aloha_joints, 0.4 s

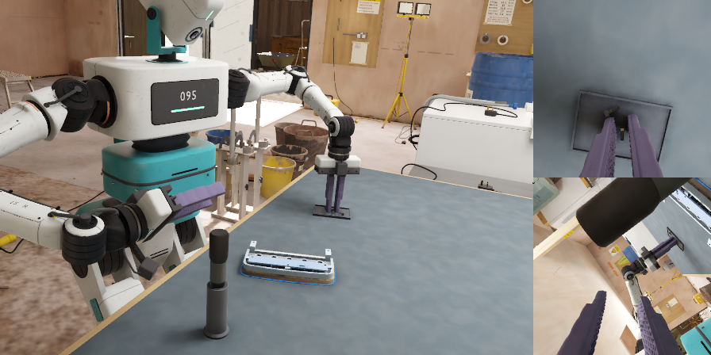R joints 44 73 -60 104 -8 62 -148, 394 -149 236, -1 100 2, -71 0 -71, 39. L joints 73 97 -92 120 -98 72 166, 301 451 15, 0 0 -100, 62 79 0, 15. Torso joints 297. Base. Camera 1008 -716 566, -61 72 -33, 75 66 6
[1.269, 1.693, -1.605, 2.099, -1.711, 1.264, 2.901, 0.12, 0.773, 1.274, -1.045, 1.817, -0.147, 1.091, -2.575, 0.31, 0.297, 0.000, 0.000, 0.000]

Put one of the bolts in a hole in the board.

[1.268, 1.692, -1.607, 2.098, -1.713, 1.262, 2.901, 0.00, 0.773, 1.273, -1.045, 1.817, -0.147, 1.090, -2.576, 0.31, 0.297, 0.000, 0.000, 0.000]
